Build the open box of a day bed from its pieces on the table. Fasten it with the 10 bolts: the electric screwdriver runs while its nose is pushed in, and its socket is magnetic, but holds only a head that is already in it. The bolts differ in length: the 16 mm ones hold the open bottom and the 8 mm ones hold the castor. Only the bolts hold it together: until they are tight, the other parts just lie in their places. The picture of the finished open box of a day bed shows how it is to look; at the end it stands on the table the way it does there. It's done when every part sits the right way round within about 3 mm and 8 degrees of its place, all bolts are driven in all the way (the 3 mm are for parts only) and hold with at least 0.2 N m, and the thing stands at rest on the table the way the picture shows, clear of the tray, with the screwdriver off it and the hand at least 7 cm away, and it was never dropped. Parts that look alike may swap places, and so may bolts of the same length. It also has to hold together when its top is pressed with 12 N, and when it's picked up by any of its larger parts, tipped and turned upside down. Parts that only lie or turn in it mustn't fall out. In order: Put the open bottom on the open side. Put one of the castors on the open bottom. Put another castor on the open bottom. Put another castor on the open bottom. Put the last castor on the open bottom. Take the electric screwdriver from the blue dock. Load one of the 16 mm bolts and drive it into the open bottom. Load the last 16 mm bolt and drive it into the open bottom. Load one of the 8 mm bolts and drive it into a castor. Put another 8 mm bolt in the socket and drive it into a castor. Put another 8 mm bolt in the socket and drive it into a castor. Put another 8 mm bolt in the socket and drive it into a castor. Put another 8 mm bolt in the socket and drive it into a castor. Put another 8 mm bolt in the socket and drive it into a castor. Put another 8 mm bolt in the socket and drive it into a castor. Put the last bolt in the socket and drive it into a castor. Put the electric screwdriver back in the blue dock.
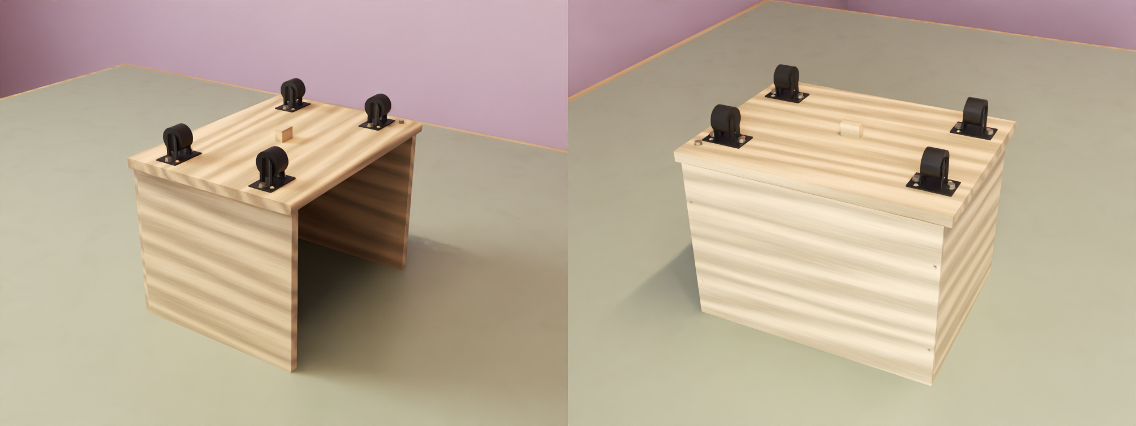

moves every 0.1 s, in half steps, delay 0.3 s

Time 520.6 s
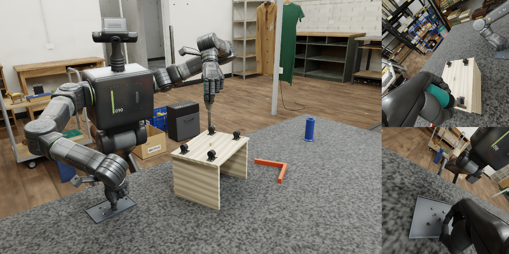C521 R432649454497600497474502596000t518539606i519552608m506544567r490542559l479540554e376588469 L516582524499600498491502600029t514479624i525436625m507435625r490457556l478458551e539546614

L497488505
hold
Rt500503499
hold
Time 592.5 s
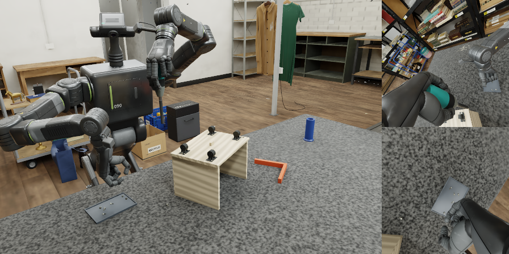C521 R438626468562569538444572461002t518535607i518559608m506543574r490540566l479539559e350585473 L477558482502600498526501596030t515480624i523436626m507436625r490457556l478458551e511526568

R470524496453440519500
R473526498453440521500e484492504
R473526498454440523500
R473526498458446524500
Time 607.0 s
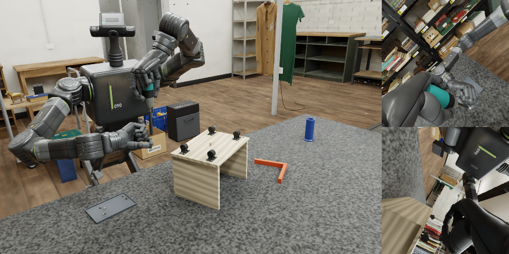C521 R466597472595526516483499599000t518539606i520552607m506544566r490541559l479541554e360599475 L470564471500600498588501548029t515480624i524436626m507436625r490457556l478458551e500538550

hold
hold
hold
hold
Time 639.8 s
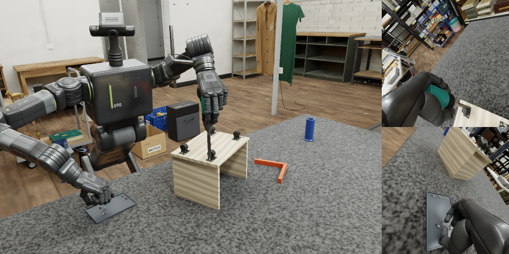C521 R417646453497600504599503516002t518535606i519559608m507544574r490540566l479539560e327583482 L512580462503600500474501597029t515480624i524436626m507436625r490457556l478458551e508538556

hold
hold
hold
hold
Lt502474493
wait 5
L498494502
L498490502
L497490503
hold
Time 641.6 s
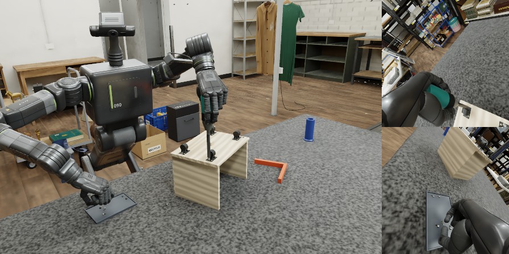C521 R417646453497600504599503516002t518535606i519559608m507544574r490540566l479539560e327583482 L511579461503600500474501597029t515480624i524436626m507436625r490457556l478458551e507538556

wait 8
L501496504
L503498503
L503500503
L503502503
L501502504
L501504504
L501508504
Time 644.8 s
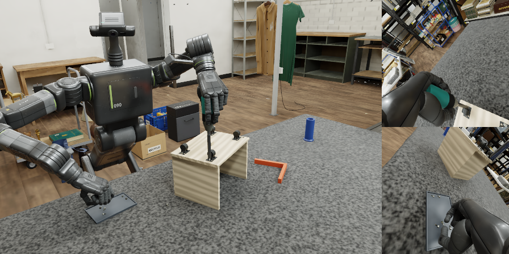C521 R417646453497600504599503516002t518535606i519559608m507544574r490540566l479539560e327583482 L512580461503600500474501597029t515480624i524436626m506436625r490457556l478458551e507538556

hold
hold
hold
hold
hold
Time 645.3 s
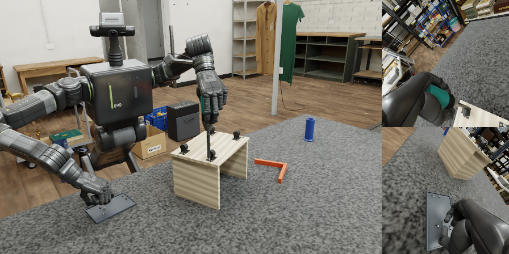C521 R417646453497600504599503516002t518535606i519559608m507544574r490540566l479539560e327583482 L511580461503600500474501597029t515480624i524436626m506436625r490457556l478458551e507538556

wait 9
L501496504
L501498504
L501500504t501473493
L501502504
L501502504
L501504504
L501506504
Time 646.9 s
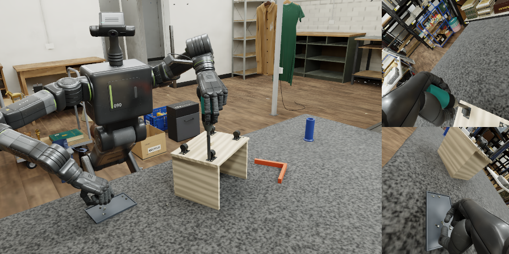C521 R417646453497600504599503516002t518535606i519559608m507544574r490540566l479539560e327583482 L511580461503600500474501597029t515480624i524436626m506436625r490457556l478458551e507538556

L499504504
L501496504
hold
hold
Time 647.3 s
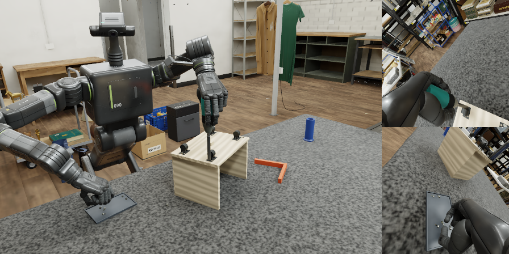C521 R417646453497600504599503516002t518535606i519559608m507544574r490540566l479539560e327583482 L512581461503600500474501597029t515480624i524436626m506436625r490457556l478458551e508539556

hold
hold
hold
hold
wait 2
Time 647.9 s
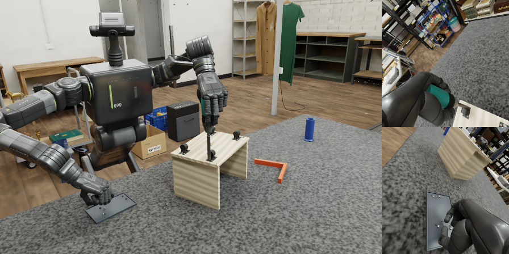C521 R417646453497600504599503516002t518535606i519559608m507544574r490540566l479539560e327583482 L512581461503600500474501597029t515480624i524436626m506436625r490457556l478458551e508539556

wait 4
Lm500511495
hold
L499500504
L499502504
L499506504
hold
L501506504
L501504504500500502500
hold
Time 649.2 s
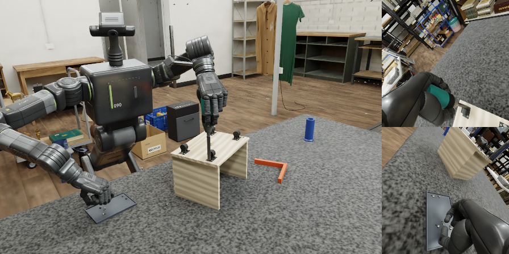C521 R417646453497600504599503516002t518535606i519559608m507544574r490540566l479539560e327583482 L511581461503600500474501597029t515480624i524436626m507436625r490457556l478458551e508539556

L500504502
hold
hold
L501506504e509526494
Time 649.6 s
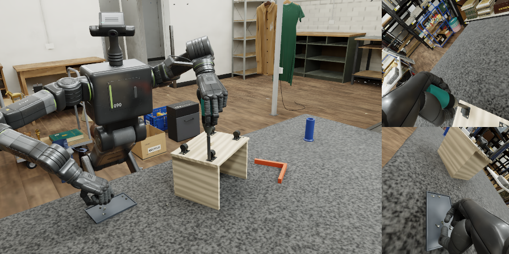C521 R417646453497600504599503516002t518535606i519559608m507544574r490540566l479539560e327583482 L511581461503600500474501597029t515480624i524436626m507436625r490457556l478458551e508539556

hold
L501508504
hold
hold
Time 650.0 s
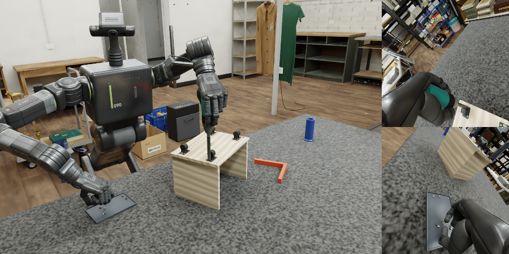C521 R417646453497600504599503516002t518535606i519559608m507544574r490540566l479539560e327583482 L511581461503600500474501597029t515480624i524436626m507436625r490457556l478458551e508540555

hold
L500508502
hold
hold
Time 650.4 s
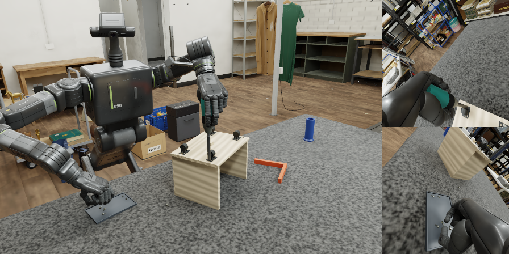C521 R417646453497600504599503516002t518535606i519559608m507544574r490540566l479539560e327584482 L511582461503600500474501597029t515480624i524436626m507436625r490457556l478458551e509542555

R501500504
R498506511
R498514517
R496520517 L499508504t502473492
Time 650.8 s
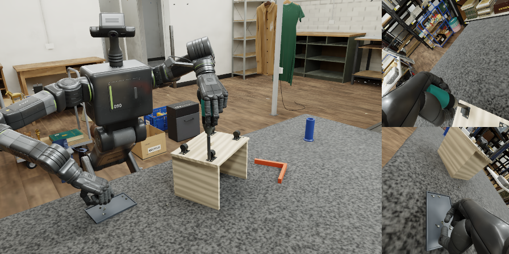C521 R417646453497600504599503516002t518535606i519559608m507544574r490540566l479539560e327584482 L512582461503600500474501597029t515480624i524436626m507436625r490457556l478458551e509542555

R499520513
R500516508 L500508502
R501512504
hold
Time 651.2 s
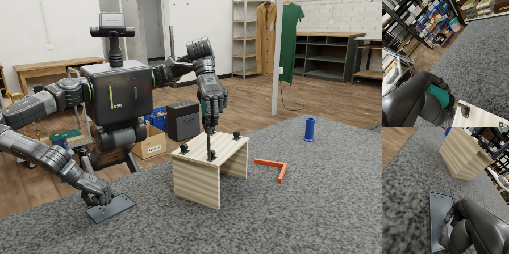C521 R417649455497600504599503516002t518535606i519559608m507544574r490540566l479539560e326584483 L512582461503600500474501597029t515480624i524436626m507436625r490457556l478458551e509542555

hold
hold
L498508502
hold
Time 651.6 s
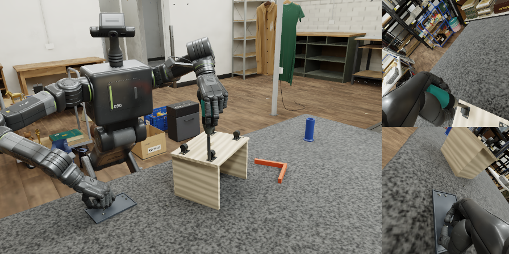C521 R416652456497600504599503516002t518535606i519559608m507544574r490540566l479539560e326585483 L512582461503600500474501597029t515480624i524436626m507436625r490457556l478458551e509542555

hold
hold
R500498502
R500500502
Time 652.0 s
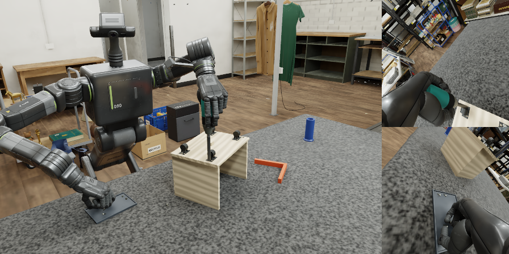C521 R417652456497600504599503516002t518535606i519559608m507544574r490540566l479539560e326585483 L511582461503600500474501597029t515480624i524436626m507436625r490457556l478458551e509542555

L500508502
Rt500505500i500495500
R500500502
hold
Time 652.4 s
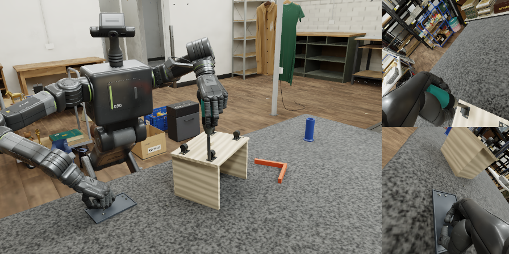C521 R417652456497600504599503516002t518535606i519559608m507544574r490540566l479539560e326585483 L512582461503600500474501597029t515480624i524436626m507436625r490457556l478458551e509542555

Ri501496500
Rt500503500
Rt500503500i500497500
Rt500501499i500499499m500500499 L498508502
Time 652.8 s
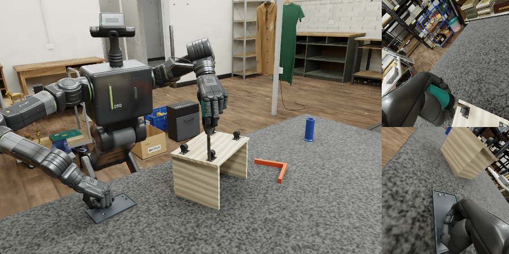C521 R417652456497600504599502516000t518539606i519554608m507544574r490540566l479539560e326585483 L512583461503600500474501597029t515480624i524436626m507436625r490457556l478458551e509543555

Rt500502498i500498498m500500497r500500497l500500498
Rl500500497
Rt500503499i500496499m500500497r500500497
Rm500500497r500500497l501500497
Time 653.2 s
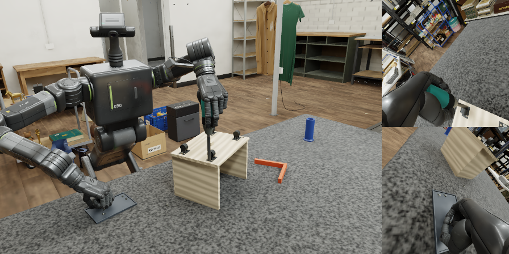C521 R417652456497600504599502516000t518540607i519553608m507544574r490540566l479539560e326585483 L512583461503600500474501597029t515480624i524436626m507436625r490457556l478458551e509543555

Rm500500497e499518506 Lt498474493
Ri501497498m500500497r500501498l500501498
Rm500500497r500501498 L500508502
Rl500501499
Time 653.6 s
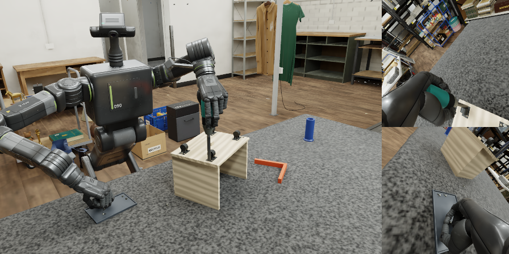C521 R417652456497600504599502516000t518540606i519553608m507544570r490540562l479539556e326585483 L512583462503600500474501597029t518480624i524436626m507436625r490457556l478458551e509543555

Rr500501499l500501499 Lm499510496
Lt498473492
hold
R500498502
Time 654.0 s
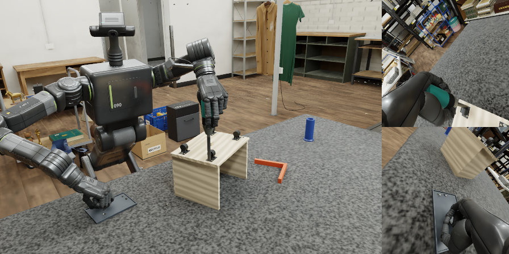C521 R417652456497600504599502516000t518540606i519553608m507544567r490541560l479540554e326587484 L512583461503600500474501597029t517480624i524436626m507436625r490457556l478458551e509542555

R500494502 Lt498474493
R500486502
R500476502 Li498513496
R500476502 Lt498473493
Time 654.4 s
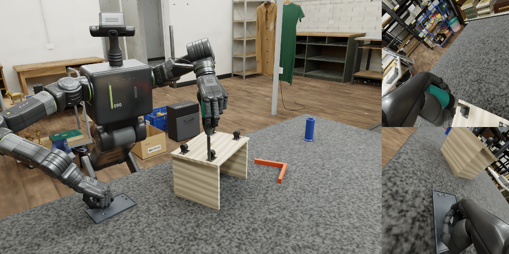C521 R417652456497600504599502516000t518540606i519553608m507544566r490542559l479541554e326587484 L512583461503600500474501597029t517480624i524436626m506436625r490457556l478458551e509542555

hold
Lt497474492
hold
Ri500496498
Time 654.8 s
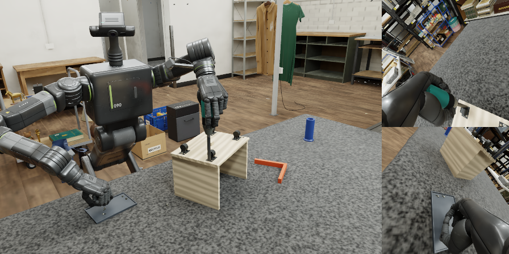C521 R416649456497600504599503516000t518540606i519553608m507544566r490542559l479541554e326586484 L512583461503600500474501597029t517480624i524436626m506436625r490457556l478458551e509542555

hold
hold
hold
hold
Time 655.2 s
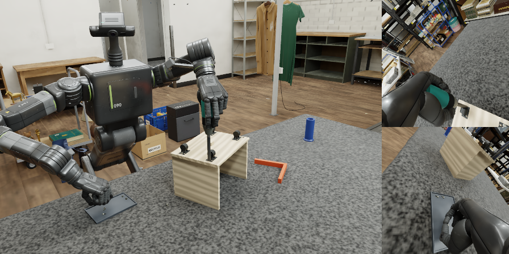C521 R416649456497600504599503516000t518540606i519553608m507544566r490542559l479541554e326586484 L512583461502600500474501597029t516480624i524436626m506436625r490457556l478458551e509542555

Lt497473493
hold
L500506502
L500500502
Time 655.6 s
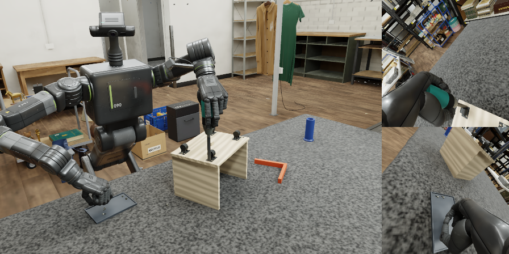C521 R416649456497600504599503516000t518540607i519553608m507544566r490542559l479541554e326586484 L512583461502600500474501597029t516480624i524436626m506436625r490457556l478458551e509542555

L500494500
L500488498
L500486498
hold
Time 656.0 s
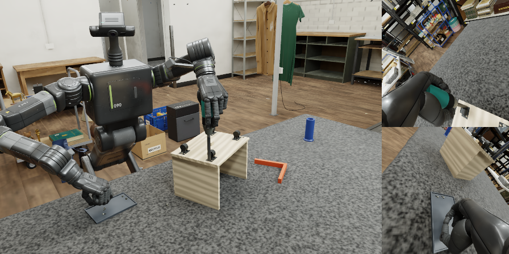C521 R416649456497600504599503516000t518540607i519553608m507544566r490542559l479541554e326586484 L511583461502600500474501597029t515480624i524436626m506436625r490457556l478458551e509542555

L498488502
hold
L499488504
Rt501502499
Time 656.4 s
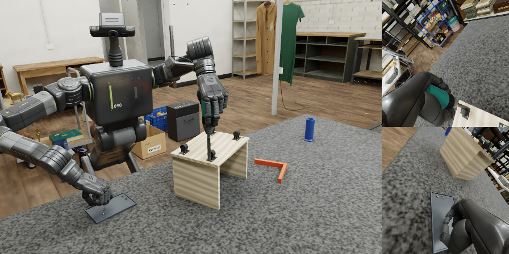C521 R417649455497600504599503516000t518540607i519553608m507544566r490542559l479541554e326586484 L511582461502600501474500597029t515481624i524437626m506436625r490457556l478458551e508542554

R500498502
hold
hold
hold
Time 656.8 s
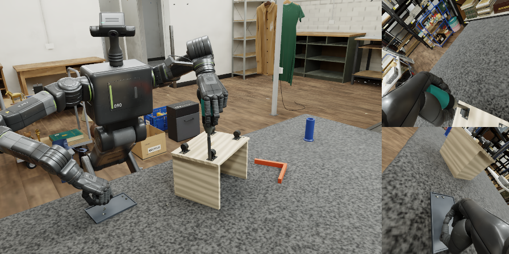C521 R417649456497600504599503516000t518540607i519553608m507544566r490542559l479541554e325586484 L511581461502600500474500597029t514481624i524437626m506436625r490457556l478458551e508542554

hold
hold
hold
hold
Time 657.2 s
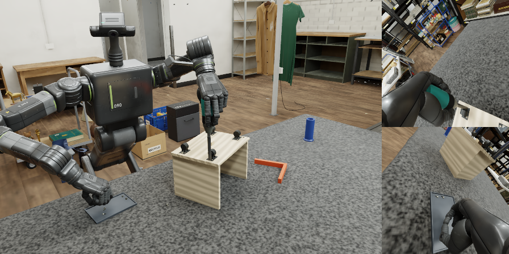C521 R417649455497600504599503516000t518540607i519552608m507544566r490542559l479541554e326586484 L511581461502600500474500597029t514481624i524437626m506436625r490457556l478458551e508542554

hold
Ri501496497
hold
Rt500502499
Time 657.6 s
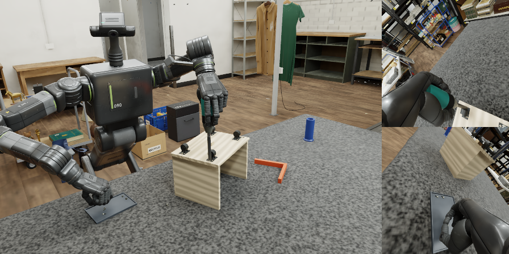C521 R417649455497600504599503516000t518540607i519552608m507544566r490542559l479541554e326586484 L511581460502600500474501597029t514480624i524437626m506436625r490457556l478458551e508542554

Lt500473492
hold
hold
hold
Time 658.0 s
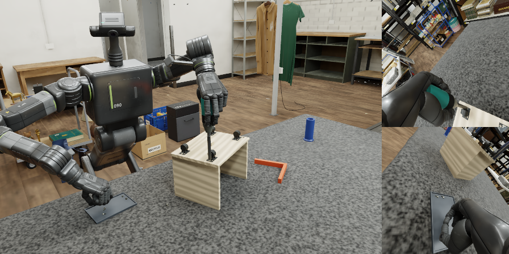C521 R417649455497600504599503516000t518540607i519552608m507544566r490542559l479541554e326586484 L511581460502600500474501597029t514480624i524437626m506436625r490457556l478458551e508542554

Li498513495
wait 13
Lt501473492
hold
hold
hold
hold
hold
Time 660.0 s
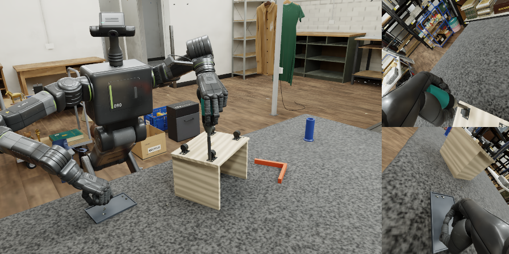C521 R417649455497600504599503516000t518540607i519552608m507544566r490542559l479541554e326586484 L511581460502600500474501597029t514480624i524436625m506436625r490457556l478458551e508542554

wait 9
Li498514495
hold
Rt499502499
L501494504
R505486503498496498500 L499478504
R510472506497490497500 L497456505500502500500
R525454511492476492500 L480438511500516500500
R537442518488460484500 L459434519500532500500
